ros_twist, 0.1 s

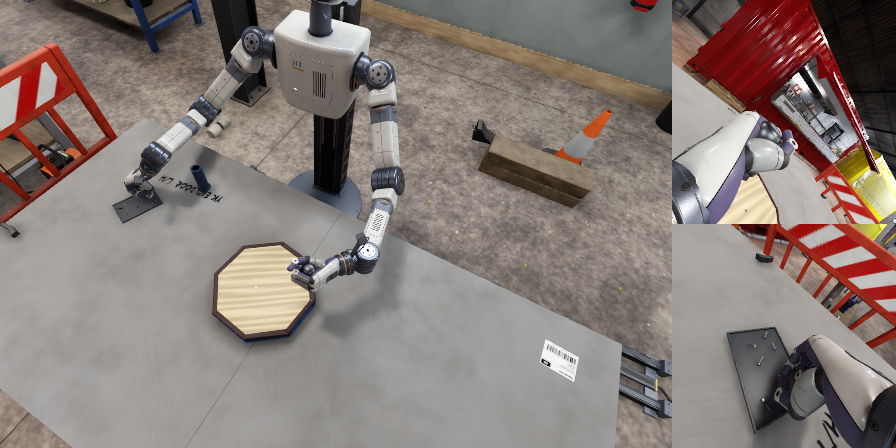R 621 -456 8, 17 4 -98, 26 -97 0, 0, tips 18 39 106, 19 51 108, 7 45 63, -10 43 56, -22 41 51. L 750 217 243, 13 -99 6, -98 -14 -15, 0, tips 36 -65 102, 20 -35 72, 5 -33 72, -9 -28 67, -21 -28 67. Base. Camera 1071 446 1048, -51 -17 -84, -38 92 5

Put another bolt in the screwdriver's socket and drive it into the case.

right_twist: {linear: {x: 0.000, y: 0.000, z: 0.000}, angular: {x: 0.00, y: 0.00, z: 0.00}}
right_gripper: {position: 0.000}
right_thumb: {thumb_x: 0.000, thumb_y: 0.000, thumb_z: 0.000}
right_index: {index_x: 0.000, index_y: 0.000, index_z: 0.000}
right_middle: {middle_x: 0.000, middle_y: 0.000, middle_z: 0.000}
right_ring: {ring_x: 0.000, ring_y: 0.000, ring_z: 0.000}
right_little: {little_x: 0.000, little_y: 0.000, little_z: 0.000}
left_twist: {linear: {x: 0.004, y: 0.002, z: -0.019}, angular: {x: 0.00, y: 0.00, z: 0.00}}
left_gripper: {position: 0.000}
left_thumb: {thumb_x: 0.000, thumb_y: 0.000, thumb_z: 0.000}
left_index: {index_x: 0.000, index_y: 0.000, index_z: 0.000}
left_middle: {middle_x: 0.000, middle_y: 0.000, middle_z: 0.000}
left_ring: {ring_x: 0.000, ring_y: 0.000, ring_z: 0.000}
left_little: {little_x: 0.000, little_y: 0.000, little_z: 0.000}
cmd_vel: {linear: {x: 0.000, y: 0.000}, angular: {z: 0.00}}
